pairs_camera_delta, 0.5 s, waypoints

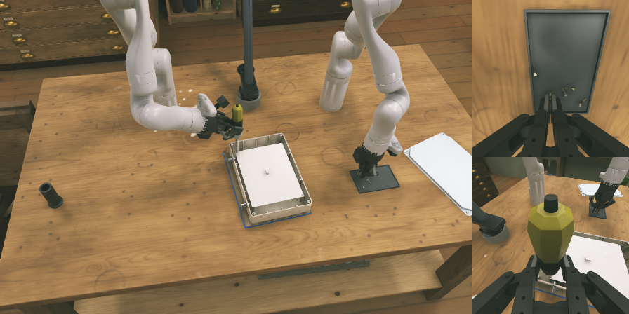R -7 -101 1261, 73 4 68, 47 69 -55, 32. L 438 52 1354, -3 62 78, 19 77 -61, 2. Camera 1131, 0 -61 -79

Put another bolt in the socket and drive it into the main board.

R: position x=+0 y=+2 z=+2 rotation rx=+0.1 ry=+0.5 rz=-0.2 grip=-32 | L: grip=-2
